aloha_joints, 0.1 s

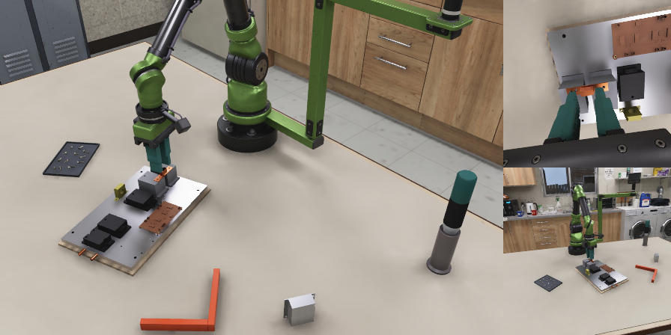R joints -16 12 -8 125 -10 50 60, 316 51 87, -1 1 -100, 92 39 0, 24. Camera 781 890 757, -54 -60 -59, -74 67 0
[-0.285, 0.208, -0.143, 2.189, -0.172, 0.877, 1.048, 0.25]

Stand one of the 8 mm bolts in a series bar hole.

[-0.180, 0.237, -0.161, 2.145, -0.171, 0.899, 0.807, 0.49]
